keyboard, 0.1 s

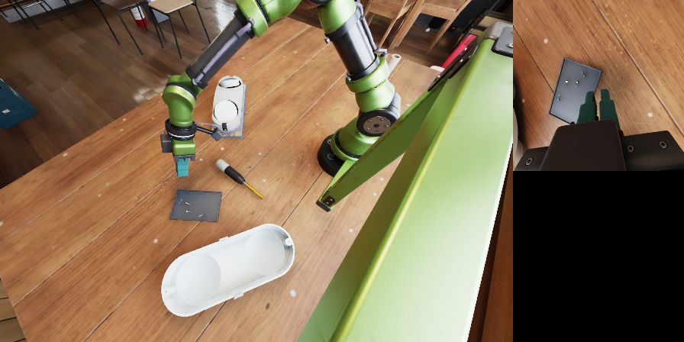R -218 439 238, -27 90 -34, -44 20 88, 9. Camera 527, 0 88 47, 100 0 0

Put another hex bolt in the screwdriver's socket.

> a3 f7 s12 i1 q6 j3
